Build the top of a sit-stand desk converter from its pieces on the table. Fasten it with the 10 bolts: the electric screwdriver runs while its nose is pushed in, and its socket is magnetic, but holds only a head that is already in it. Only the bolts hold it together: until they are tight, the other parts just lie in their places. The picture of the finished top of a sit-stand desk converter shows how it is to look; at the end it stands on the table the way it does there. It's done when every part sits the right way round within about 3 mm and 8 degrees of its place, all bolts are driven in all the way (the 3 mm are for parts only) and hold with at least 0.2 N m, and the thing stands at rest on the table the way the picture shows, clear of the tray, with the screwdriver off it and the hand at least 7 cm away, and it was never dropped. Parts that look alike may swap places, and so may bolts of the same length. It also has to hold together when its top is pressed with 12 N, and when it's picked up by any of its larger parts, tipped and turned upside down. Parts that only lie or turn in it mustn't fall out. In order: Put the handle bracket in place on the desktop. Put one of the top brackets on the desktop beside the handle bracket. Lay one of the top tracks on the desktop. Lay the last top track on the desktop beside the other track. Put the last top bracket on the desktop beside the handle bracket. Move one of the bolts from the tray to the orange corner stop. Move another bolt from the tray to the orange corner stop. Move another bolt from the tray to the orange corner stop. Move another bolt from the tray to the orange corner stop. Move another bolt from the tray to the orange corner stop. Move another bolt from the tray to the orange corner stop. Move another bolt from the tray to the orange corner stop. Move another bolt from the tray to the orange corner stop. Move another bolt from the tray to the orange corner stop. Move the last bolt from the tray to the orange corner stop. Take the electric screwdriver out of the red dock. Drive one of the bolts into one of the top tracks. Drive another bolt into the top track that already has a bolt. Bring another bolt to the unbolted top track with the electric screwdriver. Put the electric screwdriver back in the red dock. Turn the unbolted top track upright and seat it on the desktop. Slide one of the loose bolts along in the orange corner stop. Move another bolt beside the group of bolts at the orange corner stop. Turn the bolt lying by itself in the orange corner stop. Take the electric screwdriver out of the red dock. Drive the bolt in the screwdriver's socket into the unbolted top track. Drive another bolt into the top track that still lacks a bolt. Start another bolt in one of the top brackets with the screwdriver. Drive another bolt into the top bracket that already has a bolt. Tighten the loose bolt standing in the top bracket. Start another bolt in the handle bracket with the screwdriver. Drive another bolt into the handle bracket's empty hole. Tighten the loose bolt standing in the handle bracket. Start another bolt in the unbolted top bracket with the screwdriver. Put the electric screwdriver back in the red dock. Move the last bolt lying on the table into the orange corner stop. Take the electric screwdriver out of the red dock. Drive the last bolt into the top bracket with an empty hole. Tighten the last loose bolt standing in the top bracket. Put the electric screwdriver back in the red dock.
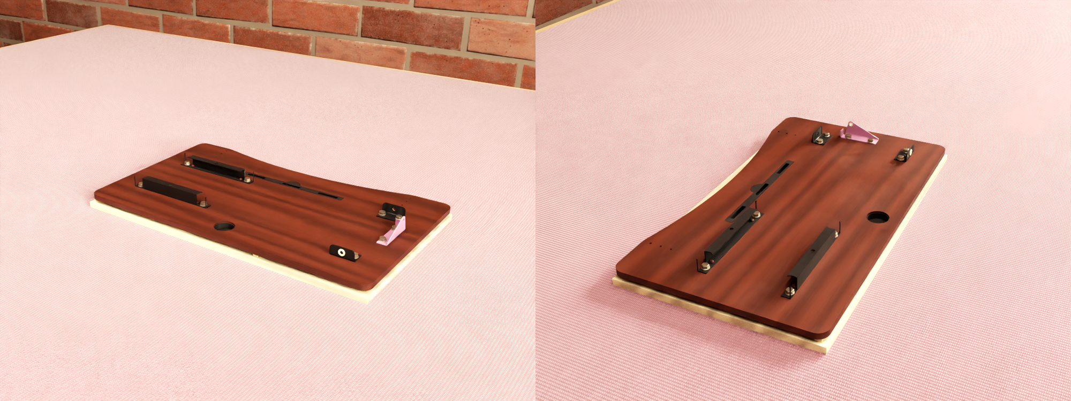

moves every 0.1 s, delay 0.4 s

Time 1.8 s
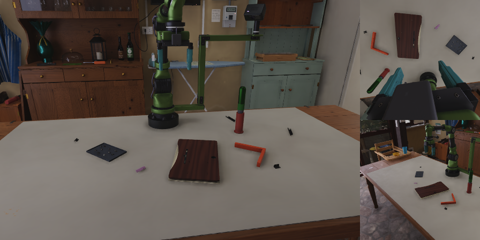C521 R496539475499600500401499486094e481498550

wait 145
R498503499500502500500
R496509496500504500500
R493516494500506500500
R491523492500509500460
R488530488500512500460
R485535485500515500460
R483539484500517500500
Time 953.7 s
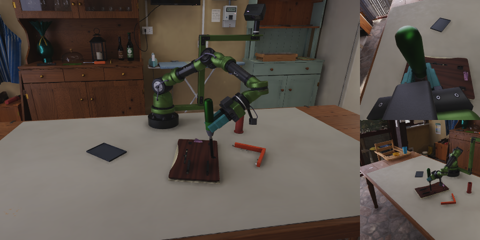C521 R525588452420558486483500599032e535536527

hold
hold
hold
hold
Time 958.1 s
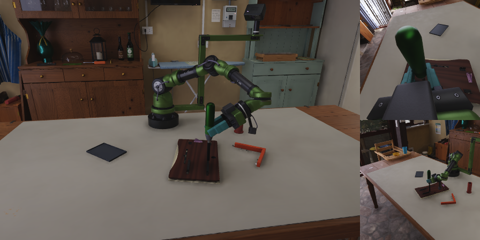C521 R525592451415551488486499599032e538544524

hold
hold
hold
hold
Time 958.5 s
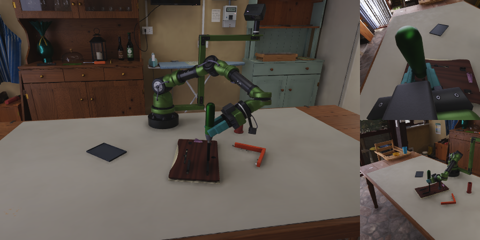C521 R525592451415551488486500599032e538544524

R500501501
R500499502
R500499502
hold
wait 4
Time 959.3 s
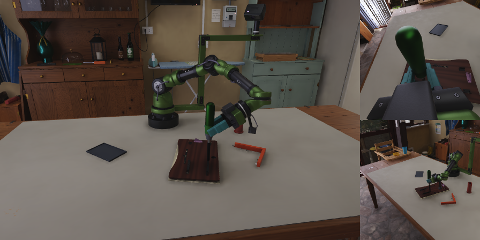C521 R525592452415551488486499599032e538543525

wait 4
R500501499
R500502499
R500502499
R501501500
hold
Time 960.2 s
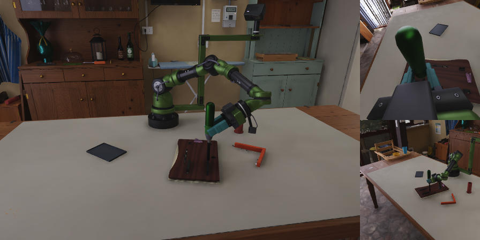C521 R525592452415551488486499599032e538543525

hold
hold
R500500500
Re503503502
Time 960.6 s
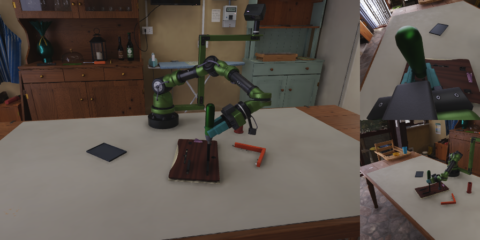C521 R525593451415551488486499599032e538544524

hold
hold
hold
hold
hold
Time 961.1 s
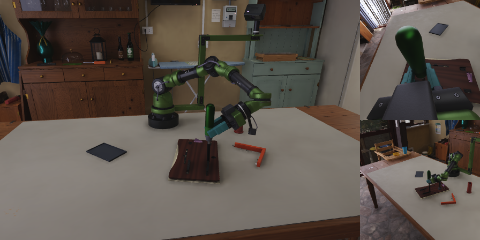C521 R525593451415551488486499599032e538545525

hold
R500502500
R500504500
R501505500
R501507500
R500508500
R500508500
R500508501
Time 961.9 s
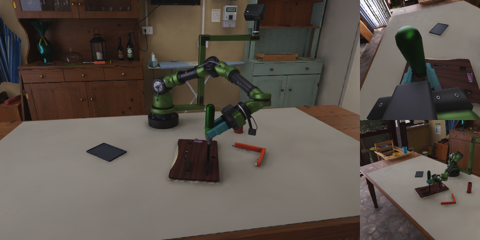C521 R525593451415551488486499599032e539545525

hold
hold
hold
hold
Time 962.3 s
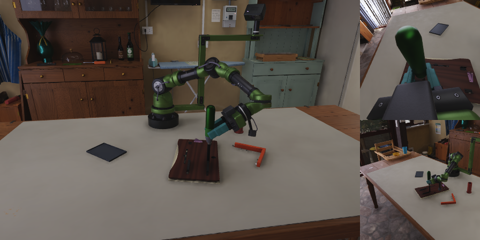C521 R525594451414550488486499599032e539546525

hold
hold
hold
hold
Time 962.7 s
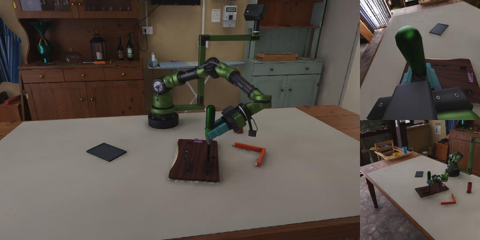C521 R525594451414550488486499599032e539546525

hold
hold
hold
hold
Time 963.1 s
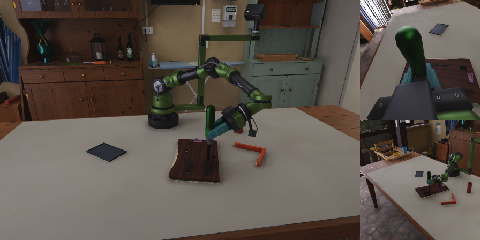C521 R525594451414550488486499599032e539546525

hold
hold
hold
hold
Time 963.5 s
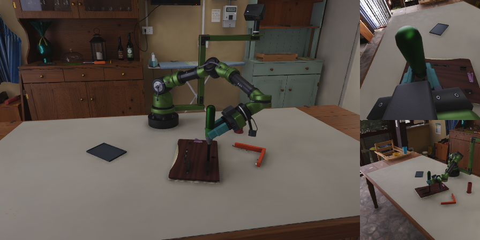C521 R525594451414550488486499599032e539546525

hold
hold
hold
hold
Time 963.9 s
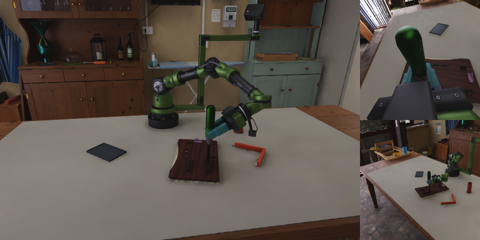C521 R525594451414550488486499599032e539546525

hold
Re502504501
hold
hold
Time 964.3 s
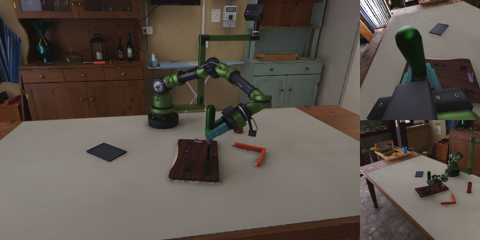C521 R525594451414550488486499599032e539546525

hold
hold
R499505500
R499499500
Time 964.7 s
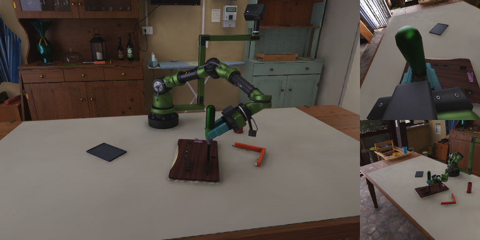C521 R525594451414550488486499599032e540547525

R500495501
R500497501
R500498501
hold
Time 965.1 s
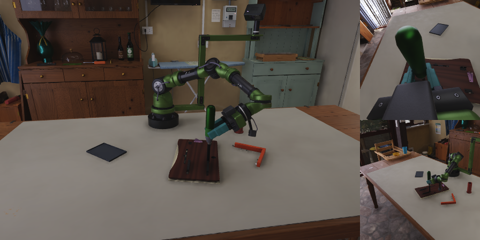C521 R525594451414550488486499599032e540547525

R501499500
hold
hold
hold
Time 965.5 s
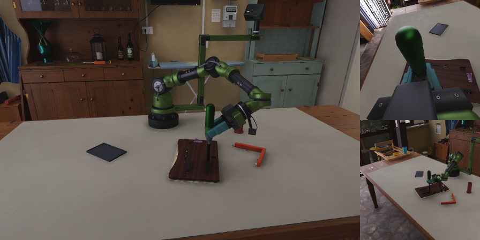C521 R525593452415551488486499599032e539545526

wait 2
R500501500
R500503500
R500504500
R501506501
R500508501
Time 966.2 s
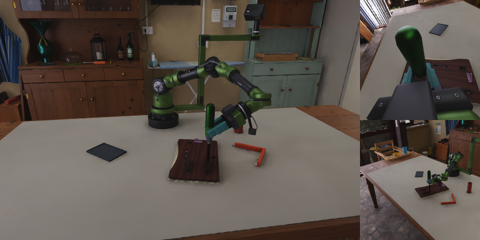C521 R525593452415551488486499599032e539545526

R500509500
R500508501500501499500
hold
hold
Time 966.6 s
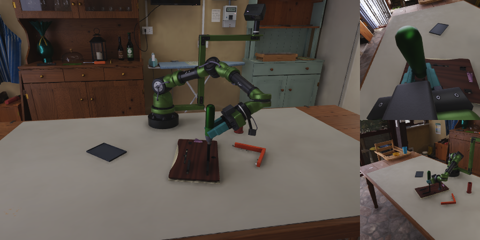C521 R525594452415551488486499599032e540546525

hold
hold
hold
hold
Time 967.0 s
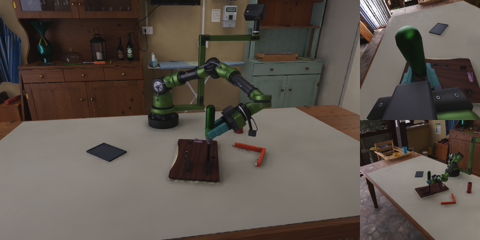C521 R525594452414550488486499599032e540546525

hold
hold
hold
hold
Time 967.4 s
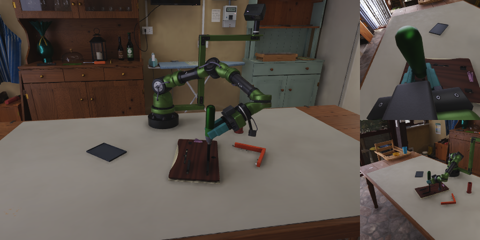C521 R525594452414550488486500599032e540546525

hold
hold
hold
hold
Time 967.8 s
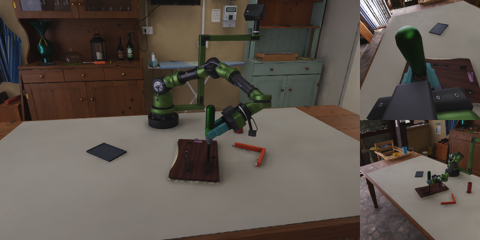C521 R525594452414550488486500599032e540546525

hold
hold
hold
hold
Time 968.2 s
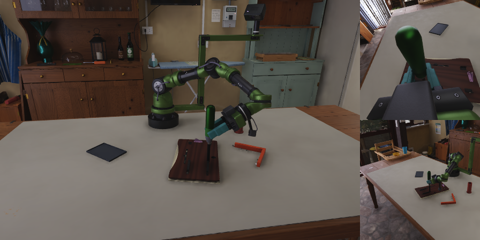C521 R525594452414550488486500599032e540546525

hold
hold
hold
hold
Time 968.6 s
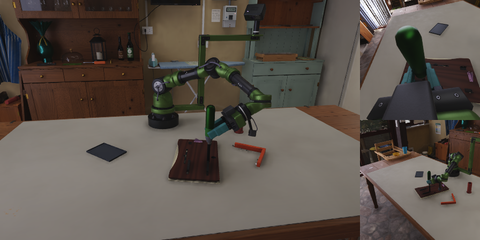C521 R525594452414550488486499599032e540546525

hold
hold
hold
hold
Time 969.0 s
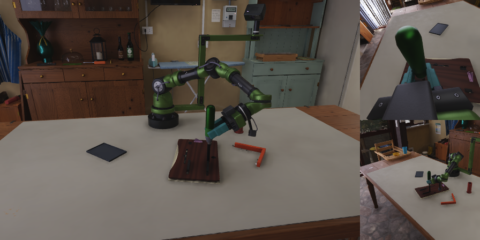C521 R525594452414550488486500599032e540546525

R500507501
R500502501
R500496500
R500495499
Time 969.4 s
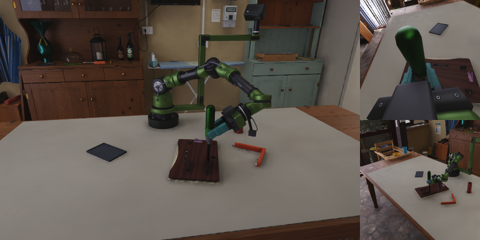C521 R525594452414550488486499599032e540546525

R500498498
hold
hold
hold
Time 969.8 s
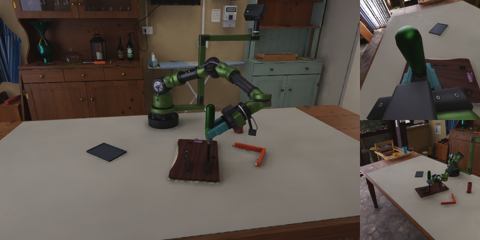C521 R525593452414551489486499599032e539546525

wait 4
R501500500
R501502500
R501504499
R501506499
R500507500
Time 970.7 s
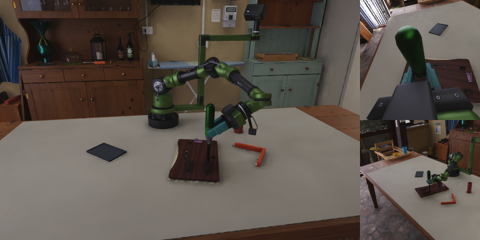C521 R525593451415551489487499599032e539546525

R500508500
R500508500
R501508500
hold
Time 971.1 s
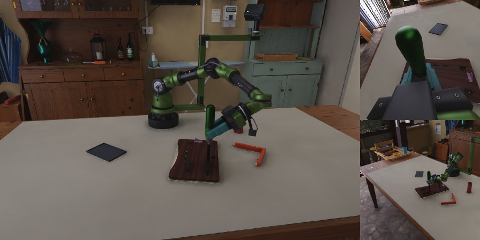C521 R525594451414551489487499599032e539547525

R500508500
hold
hold
hold
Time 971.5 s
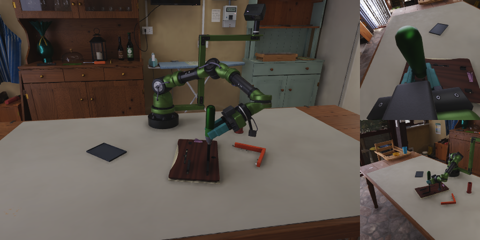C521 R525594451414550489486499599032e539547525

hold
hold
hold
hold
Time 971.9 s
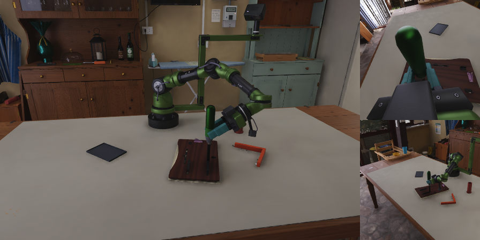C521 R525594451414550489486499599032e540547525

hold
hold
hold
hold
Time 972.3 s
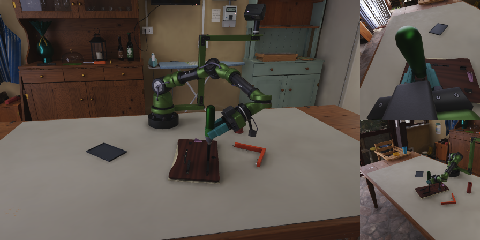C521 R525594451414550489486499599032e540547525

hold
hold
hold
hold
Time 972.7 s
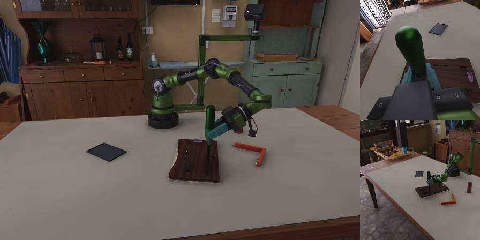C521 R525594451414550489486499599032e539547525

hold
hold
hold
hold
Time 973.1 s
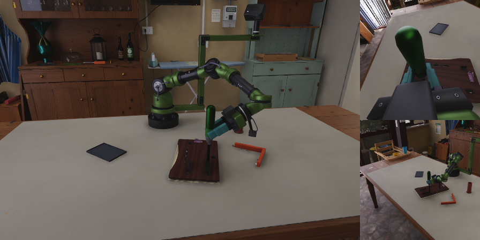C521 R525594451414550488486500599032e540547525

Re503505502
hold
R500499499500500500500
hold
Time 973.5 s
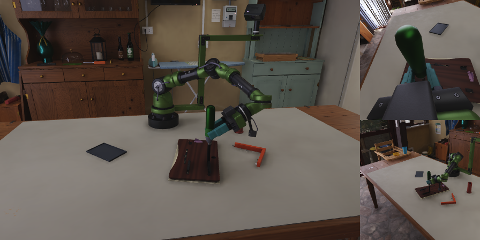C521 R525594451414550488486500599032e540547525

hold
hold
hold
R499502501500500500500
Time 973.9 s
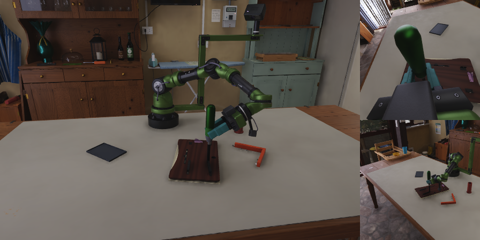C521 R525593451414550488486500599032e539547525

hold
hold
hold
R500501501
